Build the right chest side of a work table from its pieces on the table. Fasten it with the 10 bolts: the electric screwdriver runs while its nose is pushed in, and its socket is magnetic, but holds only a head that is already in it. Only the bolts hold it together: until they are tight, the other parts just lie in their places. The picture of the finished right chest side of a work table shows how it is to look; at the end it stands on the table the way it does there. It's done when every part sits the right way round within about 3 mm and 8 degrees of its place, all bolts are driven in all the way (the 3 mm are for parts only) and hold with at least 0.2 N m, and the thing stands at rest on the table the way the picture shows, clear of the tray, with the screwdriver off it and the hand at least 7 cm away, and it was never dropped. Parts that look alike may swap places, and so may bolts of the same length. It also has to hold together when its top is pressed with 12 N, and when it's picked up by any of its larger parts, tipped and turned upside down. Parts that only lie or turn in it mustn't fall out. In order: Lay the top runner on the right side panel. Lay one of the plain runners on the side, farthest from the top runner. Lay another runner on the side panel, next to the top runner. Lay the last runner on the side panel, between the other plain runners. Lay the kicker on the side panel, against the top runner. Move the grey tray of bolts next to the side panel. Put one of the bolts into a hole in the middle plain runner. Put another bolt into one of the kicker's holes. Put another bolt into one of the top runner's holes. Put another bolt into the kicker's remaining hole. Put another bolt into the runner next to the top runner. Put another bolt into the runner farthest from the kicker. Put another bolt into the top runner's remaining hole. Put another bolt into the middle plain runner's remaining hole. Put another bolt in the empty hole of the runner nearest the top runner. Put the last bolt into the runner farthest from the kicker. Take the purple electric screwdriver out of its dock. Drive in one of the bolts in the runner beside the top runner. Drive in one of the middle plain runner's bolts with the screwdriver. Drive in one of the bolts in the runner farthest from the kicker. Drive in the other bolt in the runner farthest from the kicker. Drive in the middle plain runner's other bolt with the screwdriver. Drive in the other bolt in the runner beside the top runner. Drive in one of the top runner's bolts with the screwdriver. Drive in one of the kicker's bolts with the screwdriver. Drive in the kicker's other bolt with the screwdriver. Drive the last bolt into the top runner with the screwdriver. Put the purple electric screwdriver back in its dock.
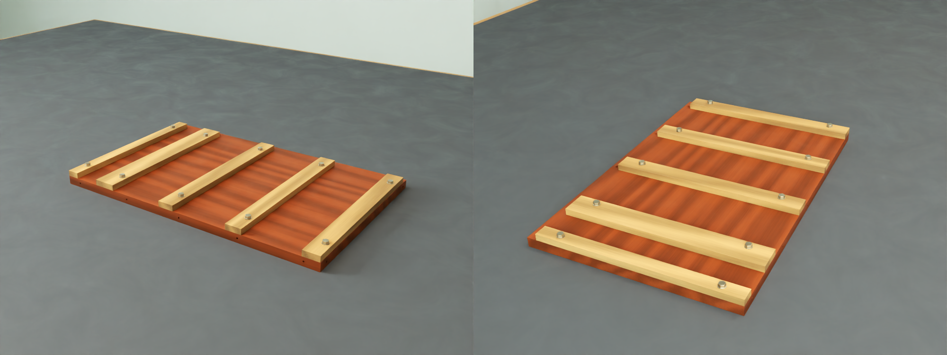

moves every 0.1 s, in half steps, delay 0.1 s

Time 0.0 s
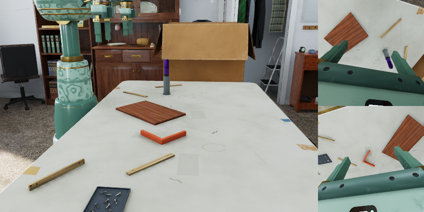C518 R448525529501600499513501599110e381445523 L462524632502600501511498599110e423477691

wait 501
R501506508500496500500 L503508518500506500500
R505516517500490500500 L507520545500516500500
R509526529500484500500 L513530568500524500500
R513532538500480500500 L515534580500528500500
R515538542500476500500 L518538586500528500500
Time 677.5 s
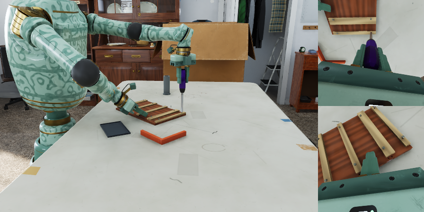C518 R488612561573561531538501408000e441547479 L531575569502600500588499547028e475520614

hold
L500508500
hold
hold
L502510499
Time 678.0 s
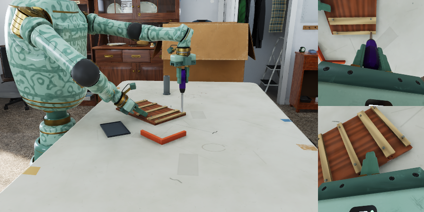C518 R488612561573561531538501408000e441547479 L531575569502600500588499547028e475520614

hold
L500508500
hold
hold
hold
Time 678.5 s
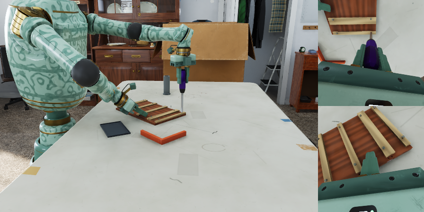C518 R488612561573561531538501408000e441547479 L531575569502600500588498547028e475520614

L502510499
hold
hold
hold
hold
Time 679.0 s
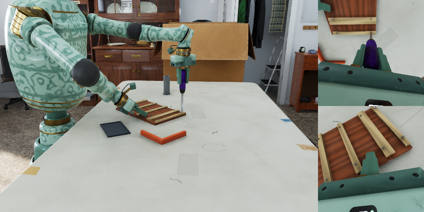C518 R488612561573561531538501408000e442547479 L531576569502600500588499547028e475520613

hold
L500510500
hold
hold
hold
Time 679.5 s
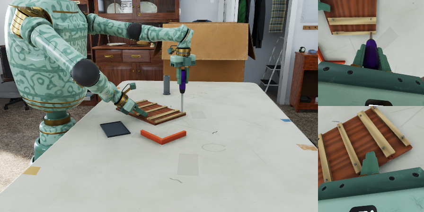C518 R488612561573561531538501408000e441547479 L531576569502600500588498547028e475521613

hold
hold
hold
hold
L503510501
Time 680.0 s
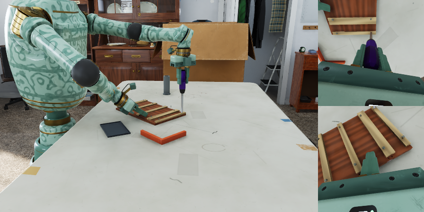C518 R488612561573561531538501408000e441547479 L531576569502600500588498547028e475521613

hold
hold
L500508500
hold
L500510500
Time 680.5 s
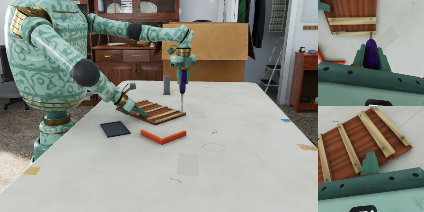C518 R488612561573561531538501408000e441547479 L531576569502600500588499547028e475521613

hold
hold
hold
hold
hold
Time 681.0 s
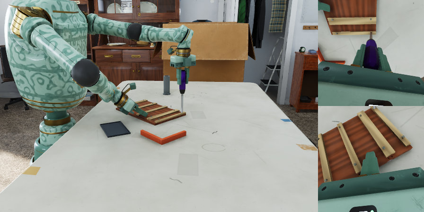C518 R488612561573561531538501408000e441547479 L531576569502600500588498547028e475521614

L502510499
hold
hold
hold
hold
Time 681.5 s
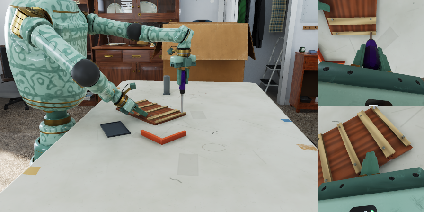C518 R488612561573561531538501408000e442547479 L531577569501600500588499547028e474521613

hold
hold
hold
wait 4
L500502500
L499482498
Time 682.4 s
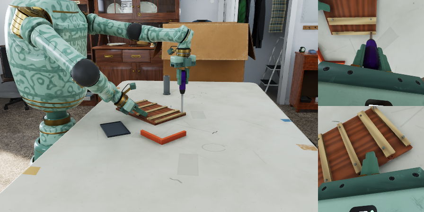C518 R488612561573561531539501408000e441547479 L531576569502600500588499547028e474521613

L490466491
R497514497 L471466471
R497514497 L454478456
L446490446
L444496447
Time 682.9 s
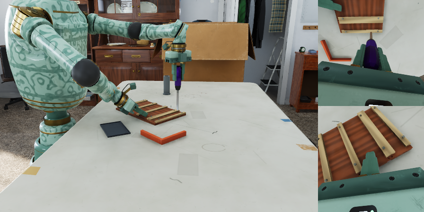C518 R488612561573561531539501408000e442547479 L524570562502600500588498547028e475520615

L443498445498500501500
L446496446
L448496452
L454498456
L463498463
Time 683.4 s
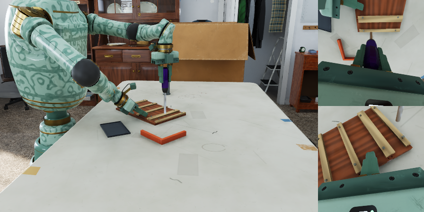C518 R488612561573561531539501408000e442547479 L509570548502600499588499547028e474521612

L472498473
L486498486
hold
hold
hold
Le497512499
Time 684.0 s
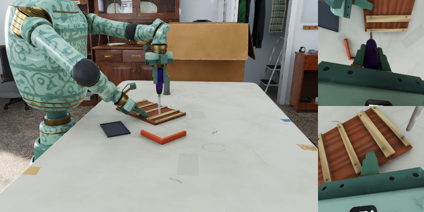C518 R488612561573561531539501408000e442547479 L504570543502600499588499547028e473521608

hold
hold
hold
hold
hold
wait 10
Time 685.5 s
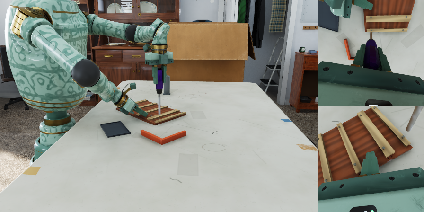C518 R488612561573561531539501408000e442547479 L504570543502600499588499547028e473522608

L499504503
L496510506
L495514509
L498514505
L499510503
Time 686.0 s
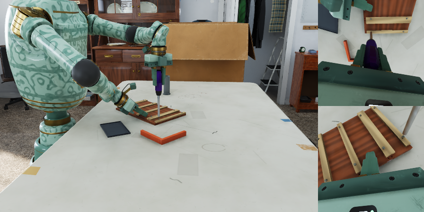C518 R488612561573561531539501408000e442547479 L503572545502600499588499547028e473524610

L500506500
L500504500
L500504500
hold
L500502500
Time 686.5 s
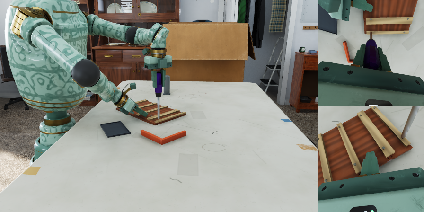C518 R488612561573561531539501408000e442547479 L503574545502600499588499547028e473525610

L502502499
hold
L502502499
L502502499
hold
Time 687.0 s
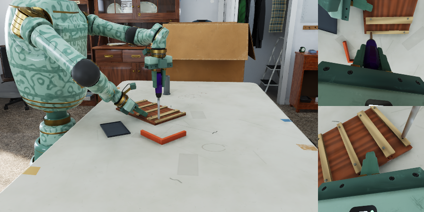C518 R488612561573561531538501408000e442547479 L503574544502600499588499547028e472525610

L502502499
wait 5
L502504499
L502506499
L502506499
L502506499
hold
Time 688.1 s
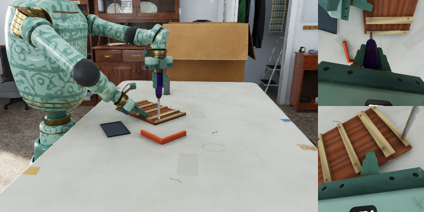C518 R488612561573561531538501408000e442547479 L503575544502600499588499547027e472526609

L502504499
L502506499
L502506499
L503506501
L501506502
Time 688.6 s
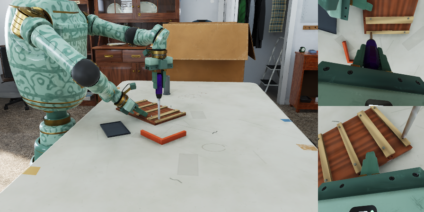C518 R488612561573561531538501408000e442547479 L503575544502600499588499547028e472526609

L500508500
hold
L499506498
hold
L502506499
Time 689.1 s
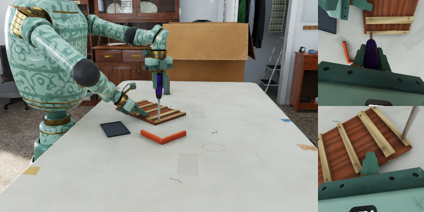C518 R488612561573561531538501408000e442547479 L503575544502600499588499547028e472526609

hold
L502506499
L502508499
hold
L500506500
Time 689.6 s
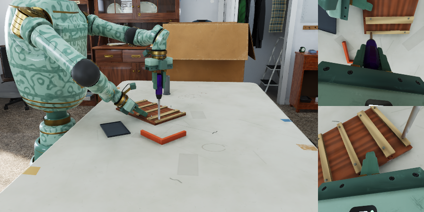C518 R488612561573561531538501408000e442547479 L503576544502600499588499547028e472526609

hold
hold
L502508499
hold
hold
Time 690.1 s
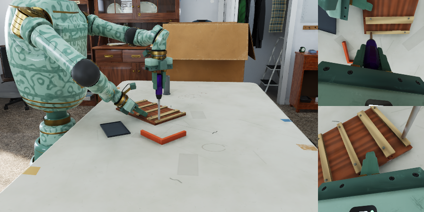C518 R488612561573561531538501408000e442547479 L503576544502600499588499547028e472526609

hold
hold
hold
L500508500
hold
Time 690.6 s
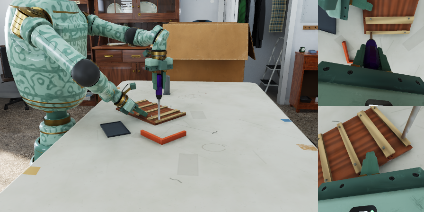C518 R488612561573561531538501408000e442547479 L503576544502600499588499547028e472526609

hold
hold
hold
hold
hold
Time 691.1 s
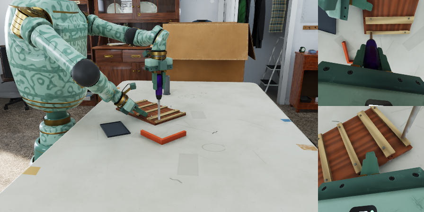C518 R488612561573561531538501408000e442547479 L503576544502600499588499547028e472526609

L502508499
hold
hold
hold
hold
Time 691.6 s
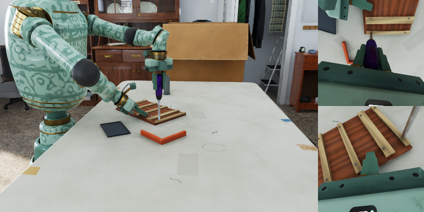C518 R488612561573561531538501408000e442547479 L503576544502600499588499547028e472526609

hold
hold
hold
L500508500
hold
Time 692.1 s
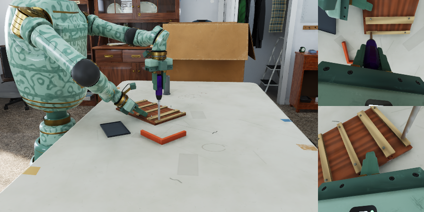C518 R488612561573561531538501408000e442547479 L503576544502600499588499547028e472526609

hold
hold
hold
hold
hold
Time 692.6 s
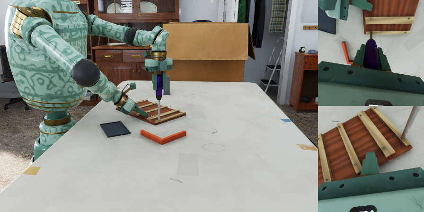C518 R488612561573561531538501408000e442547479 L503577544502600499588499547028e472527609

L502508499
hold
hold
R499516498
hold
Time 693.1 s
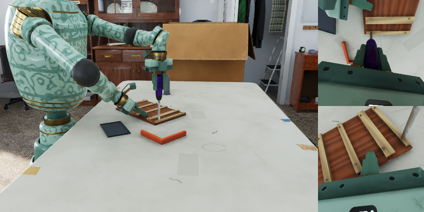C518 R488612561573561531538501408000e442547479 L503577544502600499588499547028e472527609

hold
hold
hold
hold
hold
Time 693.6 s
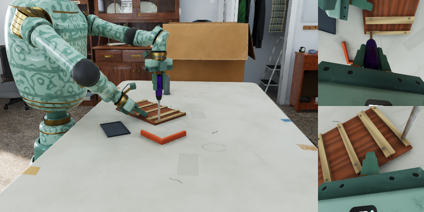C518 R488612561573561531538501408000e442547479 L503577544502600499588499547028e472527609

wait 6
L501494502
L497472503
L486464514
R497514497 L470466532
L463480541
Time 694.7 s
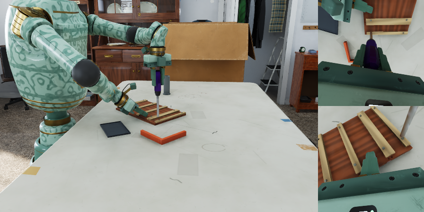C518 R488612561573561531539501408000e442547479 L501571546502600499588499547028e473525612

L468490537
L477494524
L489496511
hold
hold
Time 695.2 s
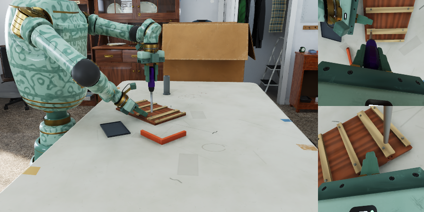C518 R488612561573561531539501408000e442547479 L495569553502600499588499547028e476524622

hold
L500500500e503488501
hold
hold
hold
R497516499
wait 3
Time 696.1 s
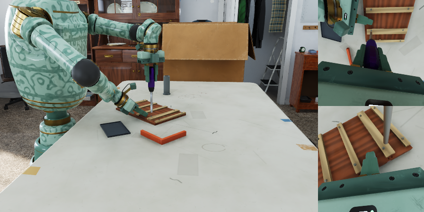C518 R488612561573561531538501408000e442547479 L495570553502600499588499547028e476523622

hold
hold
R497514497
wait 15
L500500500
L497506503
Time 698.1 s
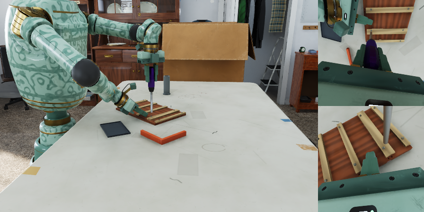C518 R488612561573561531539501408000e442547479 L495570553502600499588499547028e476523622

L496514506
L496514506
L499512503
L501508502
L500506500
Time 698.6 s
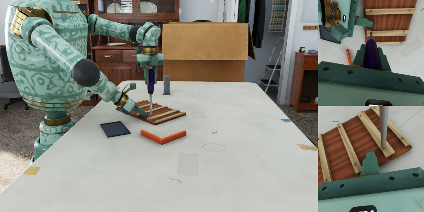C518 R488612561573561531539501408000e442547479 L494573554502600499588499547028e476525624

hold
L502502499
L502502499
L500502500
hold
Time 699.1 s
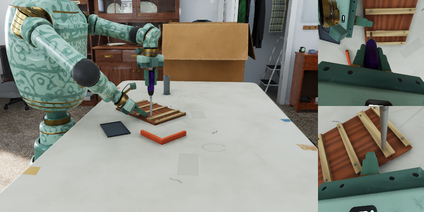C518 R488612561573561531539501408000e442547479 L494574554502600499588499547028e476526624

hold
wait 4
Le507462501
hold
L502504499
hold
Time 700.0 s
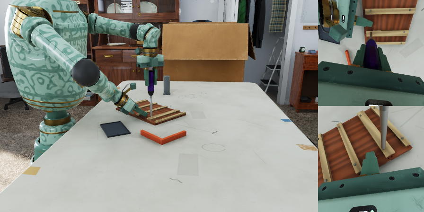C518 R488612561573561531539501408000e441546479 L494574554502600499588499547028e477521624

R497516499 L502506499
hold
hold
R497514497 L500506500
L502506499
L502506499
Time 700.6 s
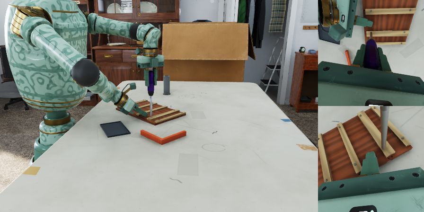C518 R488612561573561531539501408000e441547479 L494575554502600499588499547028e477521624

L502506499
L501506502
L499506503
L498508501
hold
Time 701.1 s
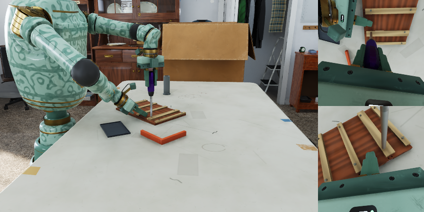C518 R488612561573561531539501408000e441547479 L494575554502600499588499547028e477522624

L499506498
hold
L502506499
L502508499
hold
